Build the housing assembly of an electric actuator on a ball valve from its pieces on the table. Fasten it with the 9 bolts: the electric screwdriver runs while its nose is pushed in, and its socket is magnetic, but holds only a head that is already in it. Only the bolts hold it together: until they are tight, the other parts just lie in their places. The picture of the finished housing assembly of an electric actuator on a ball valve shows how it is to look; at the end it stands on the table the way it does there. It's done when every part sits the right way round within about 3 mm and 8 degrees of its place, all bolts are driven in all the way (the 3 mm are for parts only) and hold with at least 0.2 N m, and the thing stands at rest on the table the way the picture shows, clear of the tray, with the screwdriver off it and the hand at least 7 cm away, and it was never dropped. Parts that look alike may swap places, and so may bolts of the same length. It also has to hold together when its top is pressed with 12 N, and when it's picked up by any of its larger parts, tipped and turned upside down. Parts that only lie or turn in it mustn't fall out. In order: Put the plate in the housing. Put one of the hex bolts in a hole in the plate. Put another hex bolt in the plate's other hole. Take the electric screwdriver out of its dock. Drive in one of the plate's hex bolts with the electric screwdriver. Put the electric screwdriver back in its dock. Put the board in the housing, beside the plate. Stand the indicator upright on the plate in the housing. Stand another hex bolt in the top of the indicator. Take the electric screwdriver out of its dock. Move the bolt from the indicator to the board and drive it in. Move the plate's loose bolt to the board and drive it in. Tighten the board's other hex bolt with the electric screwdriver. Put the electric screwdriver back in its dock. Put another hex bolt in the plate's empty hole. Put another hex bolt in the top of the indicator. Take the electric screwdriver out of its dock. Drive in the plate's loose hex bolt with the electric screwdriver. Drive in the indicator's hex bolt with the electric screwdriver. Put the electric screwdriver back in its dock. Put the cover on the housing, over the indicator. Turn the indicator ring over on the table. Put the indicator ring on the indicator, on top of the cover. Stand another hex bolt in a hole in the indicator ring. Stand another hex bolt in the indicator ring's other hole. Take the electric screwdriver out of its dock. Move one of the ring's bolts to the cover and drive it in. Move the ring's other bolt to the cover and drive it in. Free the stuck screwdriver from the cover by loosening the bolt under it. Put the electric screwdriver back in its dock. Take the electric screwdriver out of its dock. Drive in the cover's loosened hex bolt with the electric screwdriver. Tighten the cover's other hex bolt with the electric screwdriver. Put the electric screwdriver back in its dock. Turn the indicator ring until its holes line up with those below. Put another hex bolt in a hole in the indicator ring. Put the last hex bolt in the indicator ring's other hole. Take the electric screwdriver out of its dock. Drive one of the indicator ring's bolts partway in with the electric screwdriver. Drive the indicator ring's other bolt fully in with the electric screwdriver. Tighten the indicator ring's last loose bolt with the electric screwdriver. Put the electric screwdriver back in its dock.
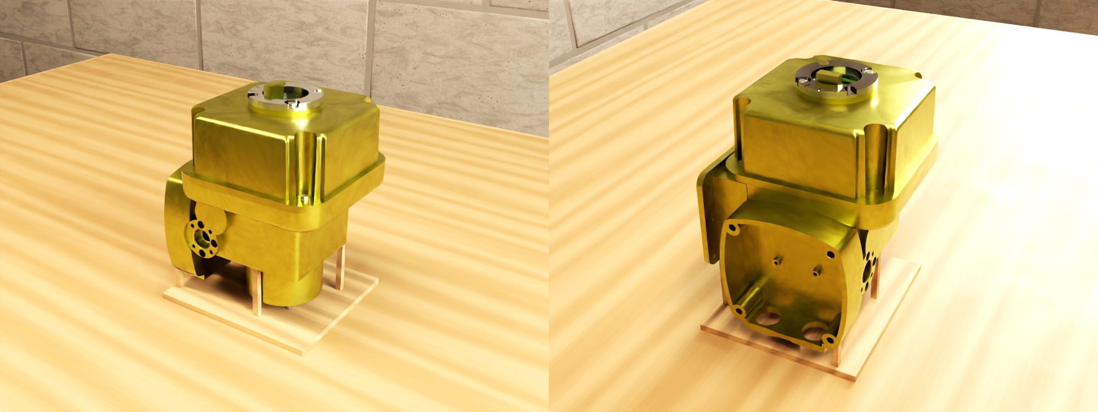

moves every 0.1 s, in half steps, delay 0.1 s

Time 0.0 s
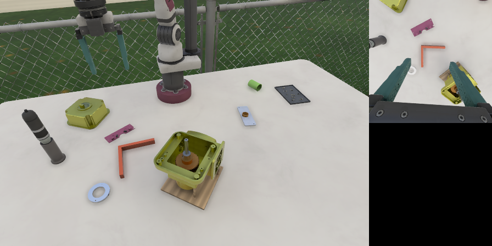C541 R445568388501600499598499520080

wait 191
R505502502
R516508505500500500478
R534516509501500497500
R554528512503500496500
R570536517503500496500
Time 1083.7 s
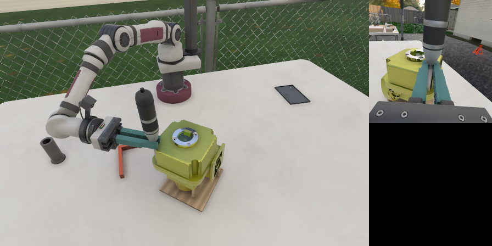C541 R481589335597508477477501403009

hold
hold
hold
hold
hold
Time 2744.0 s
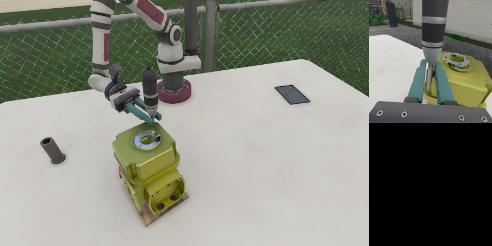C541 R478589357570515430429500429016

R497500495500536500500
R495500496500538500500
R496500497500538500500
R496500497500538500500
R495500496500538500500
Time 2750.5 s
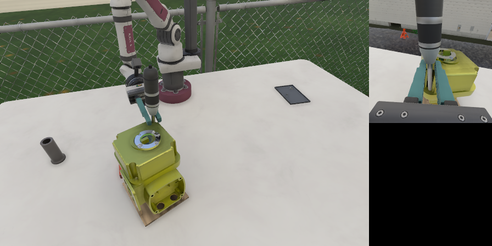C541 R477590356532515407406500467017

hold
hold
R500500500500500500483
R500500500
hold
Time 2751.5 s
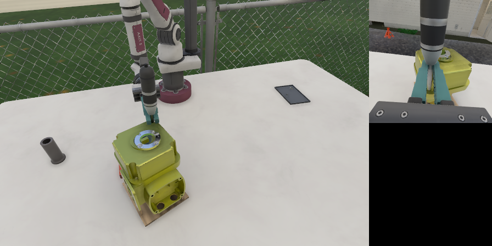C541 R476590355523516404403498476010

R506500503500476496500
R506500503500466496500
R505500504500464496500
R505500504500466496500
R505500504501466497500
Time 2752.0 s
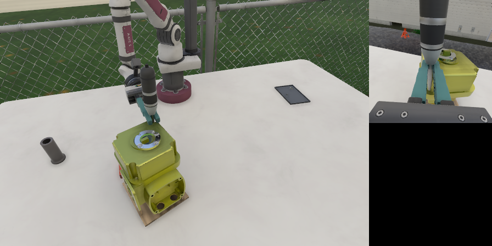C541 R477590356546515412412499453010

R505500504503466496500
R505500504503466496500
R505500504501468497500
R503500505501468497500
R505498504503468496500
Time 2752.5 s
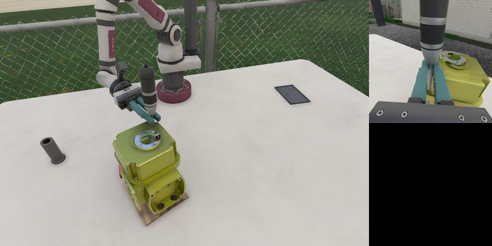C541 R478590357570515431430498429010

R505498504503468496500
R505498504501468497500
R503498505501468497500
R503498505503466496500
R503498505504466498500
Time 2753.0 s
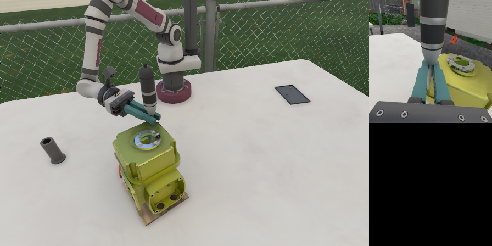C541 R479590358588515456455498411010

R504498507504468498500
R501498506504470498500
R500498504504478498500
R501498502504490498500
hold
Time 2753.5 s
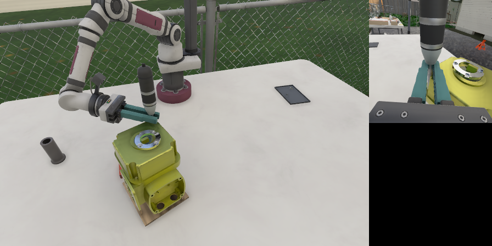C541 R479590359597516479479498402010

hold
hold
hold
hold
hold
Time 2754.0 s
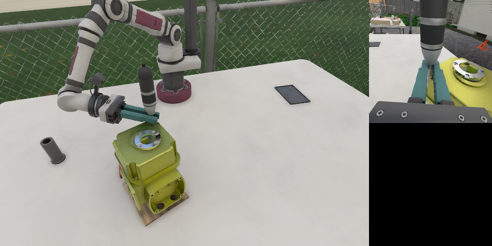C541 R479590359597516480480499402010

hold
hold
R502498504504500498515
R502498504504500498507
hold
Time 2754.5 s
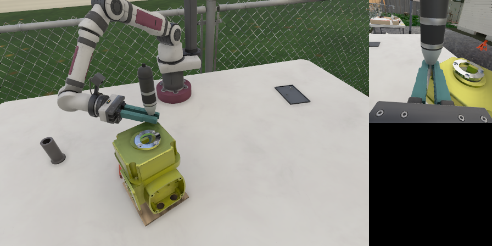C541 R479590359596516479479498402010

hold
R501500497501504497500
R500500496501518497500
R499498494500532500500
R497498495500538500500
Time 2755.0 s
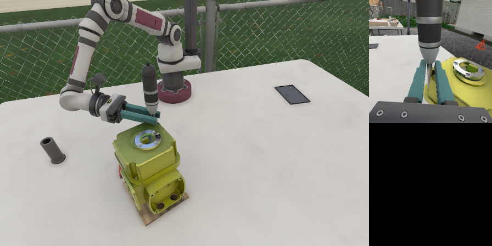C541 R479589359595515472471500404017

R494500494500538500500
R496502493500538500500
R497500495501538502500
R497500495501538502500
R495500496500536500500
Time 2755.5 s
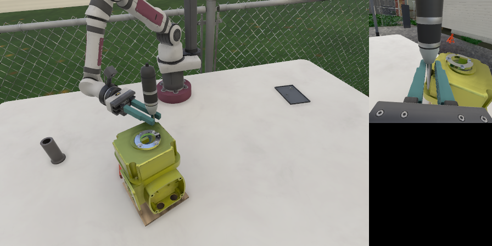C541 R478589358579515440440500420017

R495500496500536500500
R495498496500538500500
R496500497500538500500
R496500497500538500500
R494500497500538500500
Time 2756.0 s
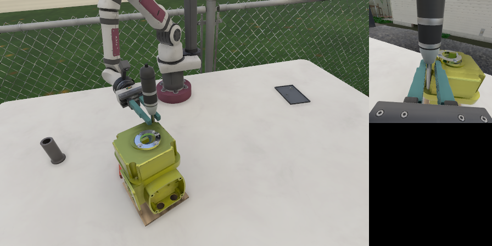C541 R477590357554515417416500446017

R494500497500538500500
R494500497500538500500
R495500498500534500500
R497500499500520500500
hold
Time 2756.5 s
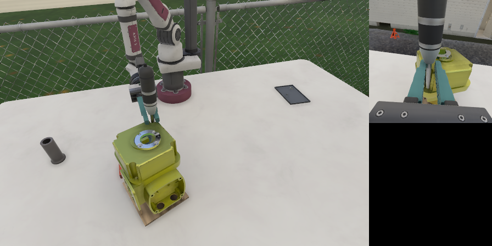C541 R475590356525515404403500475017

hold
R498500501500500500483
hold
hold
hold
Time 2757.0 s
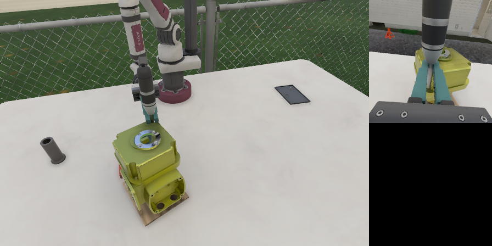C541 R476590356524515404403499476010

hold
hold
R497498499501496497500
R499498498501484497500
R500498500501472497500
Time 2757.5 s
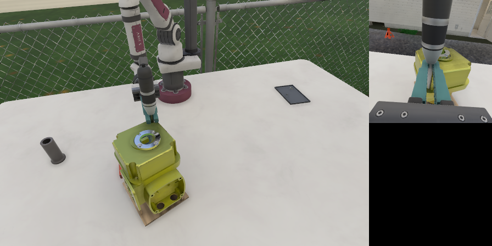C541 R476590356526515405404499473009

R500498500499468498500
R498498501499468498500
R498498501499466498500
R500498500499468498500
R500500500501468497500
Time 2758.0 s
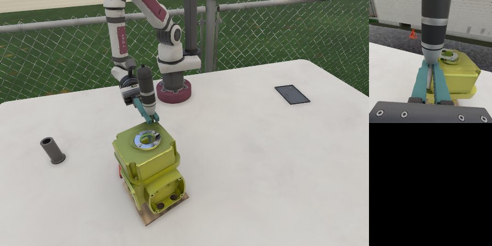C541 R477590357555515418417500445010

R501500502502468499500
R499500503502468499500
R499500503502466499500
R499498503501468497500
R499498503501468497500
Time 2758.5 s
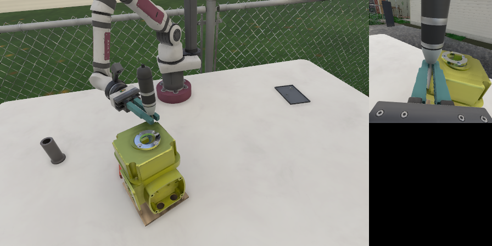C541 R478590358577515438437499422010

R499498503501468497500
R501498502502468499500
R501498502502468499500
R499498503501468497500
R499498503503468496500
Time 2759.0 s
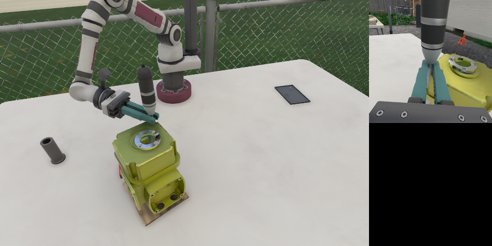C541 R478590359592516464463499407010

R499500503504470498500
hold
hold
hold
hold
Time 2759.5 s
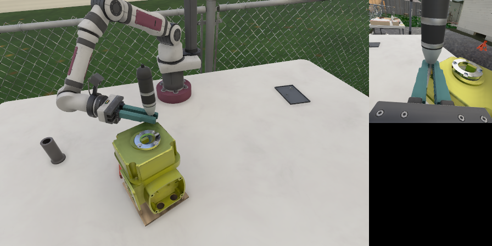C541 R478589359597515479479498402010

hold
R500500500504498498500
hold
hold
hold
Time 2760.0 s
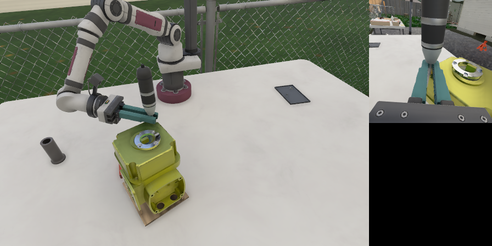C541 R478589359597515479479499402010

hold
hold
hold
R499500498503500501514
R499500498503500501507
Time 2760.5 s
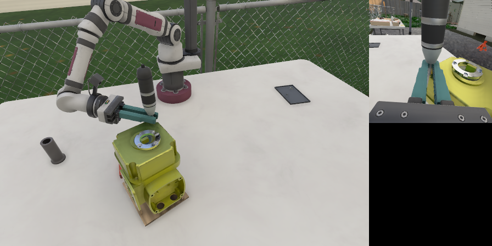C541 R478589359597515479479499402010

hold
hold
R500500500502508499500
R501500497501522497500
R500500496499534498500
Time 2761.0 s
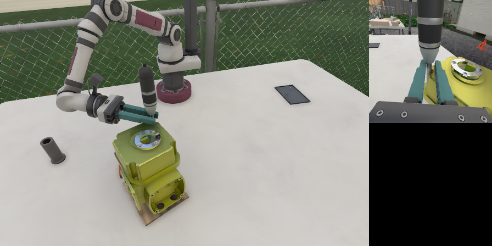C541 R478589359596515476475500403017

R499500494500538500500
R497500495501538502500
R496498497501538502500
R496498497500538500500
R496500497500538500500
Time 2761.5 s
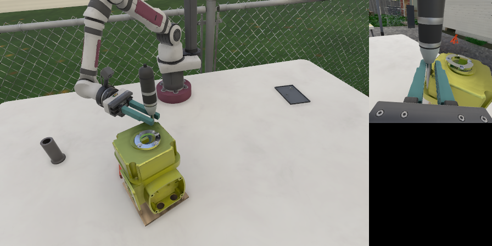C541 R477589358582515444443500418017

R497502495500536500500
R497502495500536500500
R497500495500538500500
R496500497502538499500
R496498497502536499500
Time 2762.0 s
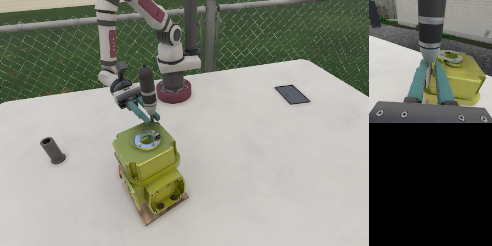C541 R476590357557515419418500442017

R495498496500536500500
R495500496500538500500
R495500498500538500500
R495500498500530500500
R497500499
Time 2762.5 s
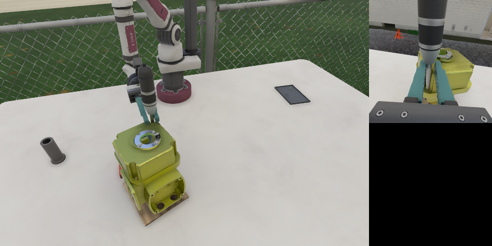C541 R475590356527515405404500472017

R499500498500504500500
hold
R500500500500500500483
hold
hold
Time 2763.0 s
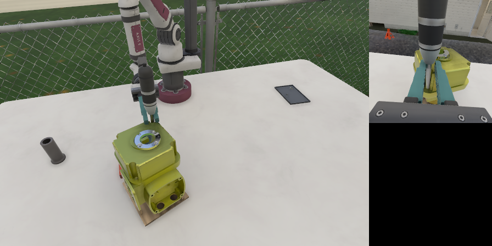C541 R475590356524515404403500476016

hold
hold
hold
hold
hold
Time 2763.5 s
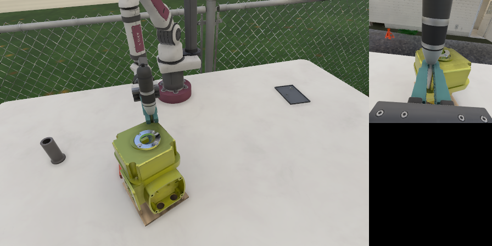C541 R475590356524515404403500476010

R497498499502492499500
R499498498502480499500
R500498500499472498500
R500498500499468498500
R500498500500466500500
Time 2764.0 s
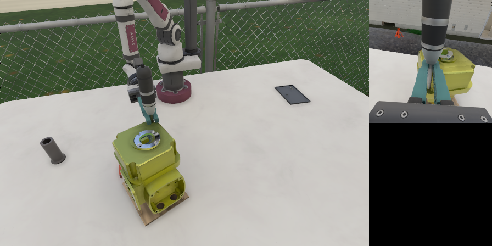C541 R476590356539515409408500461010

R501500502500466500500
R500498500499468498500
R500498500499470498500
R500498500500468500500
R500498500500468500500
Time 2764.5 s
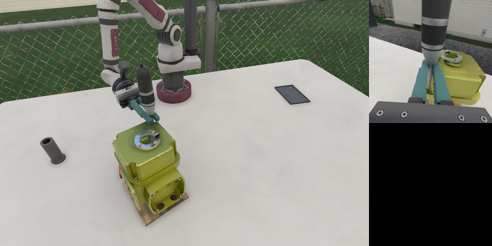C541 R477590357565515426425500434010

R500498500500468500500
R500498500499470498500
R500498500501470497500
R500498500501468497500
R501498502502468499500
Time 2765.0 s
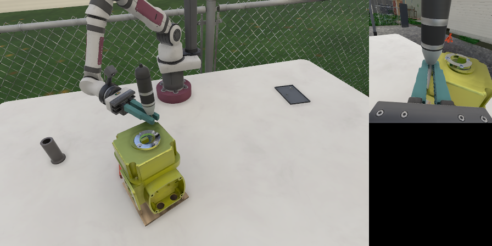C541 R478590358585515449449500414010

R501500502500470500500
R501500502502468499500
R501500502502466499500
R500500500502474499500
hold
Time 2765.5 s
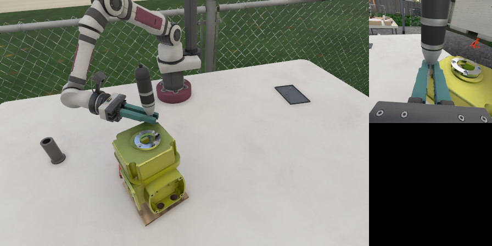C541 R478590359596516477477499403010

hold
hold
R499500498
hold
hold
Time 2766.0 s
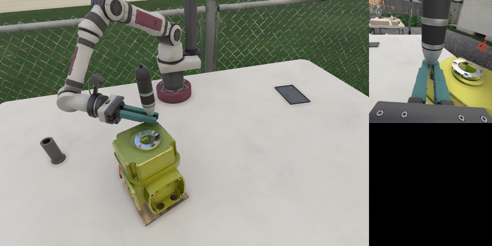C541 R478590359597515479479499402010

hold
hold
hold
R499500498504500498514
R499500498504500498507
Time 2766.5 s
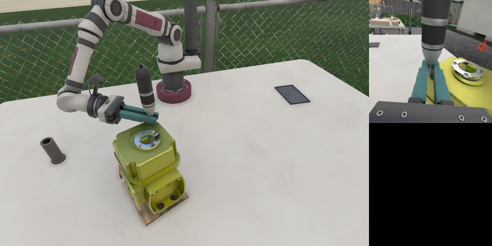C541 R478590359597515480479499402010

hold
hold
hold
hold
hold
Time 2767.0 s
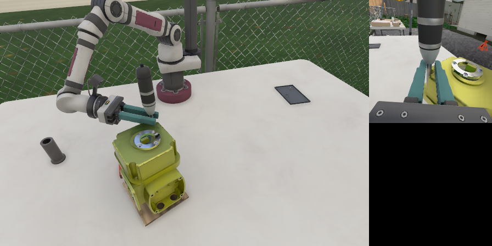C541 R478589359597515480480500402017

R499500498498512501500
R500500496498526501500
R500500496500534500500
R497500495500538500500
R495500496500538500500
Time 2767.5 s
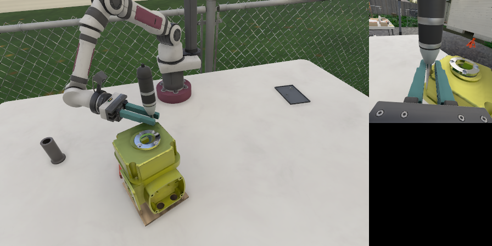C541 R478590358591515462461500408017

R497500495500538500500
R497500495502538499500
R495500496502538499500
R494500497501536502500
R495500496501536502500
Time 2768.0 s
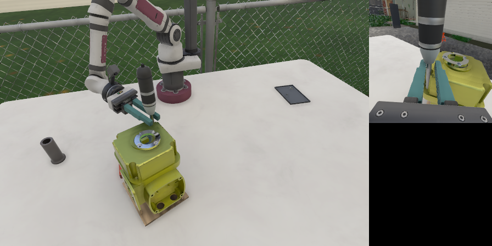C541 R477590357572514432432500427017

R497498495500538500500
R495498496500538500500
R495500496500536500500
R496500497500536500500
R496500497500538500500
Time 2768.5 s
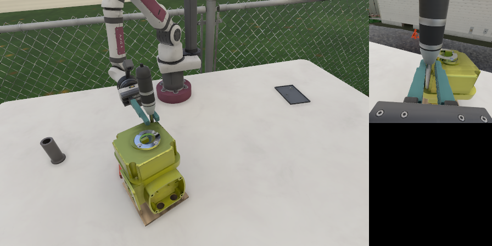C541 R476590356545515412411500454017

R495498498500538500500
R495500498500526500500
R497500499500512500500
hold
R499500498500500500483
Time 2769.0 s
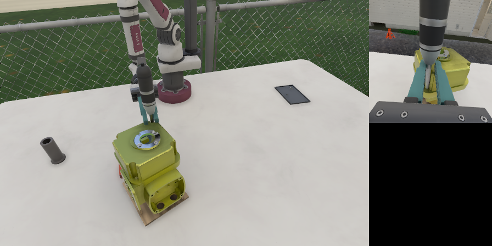C541 R475590356524515404403500476017

hold
hold
hold
hold
hold
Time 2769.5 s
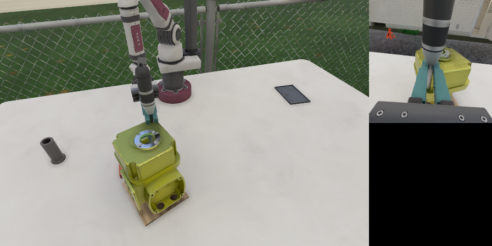C541 R475590356525515404403500475010

hold
R497500499500492500500
R498500501500478500500
R498500501500470500500
R498500501500468500500
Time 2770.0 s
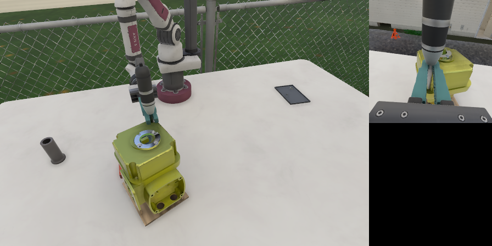C541 R476590356535515408407501464010

R499500503500466500500
R499498503499468503500
R498498501499470503500
R498498501500468500500
R498498501500468500500
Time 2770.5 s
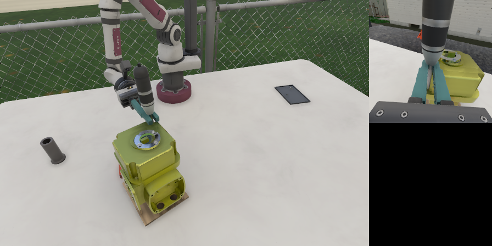C541 R477590357562515423422500437009

R499498503498468501500
R498498501498470501500
R499498503500468500500
R499498503500466500500
R497500504500466500500
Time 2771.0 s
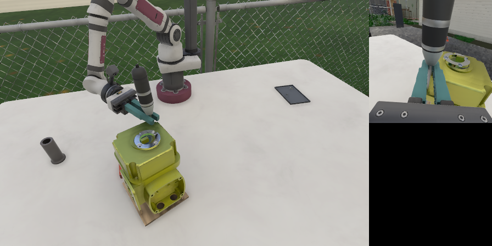C541 R478590357582515445445500417009

R497500504500468500500
R499500503500468500500
R499500503500468500500
R499500503500470500500
R498500501500478500500
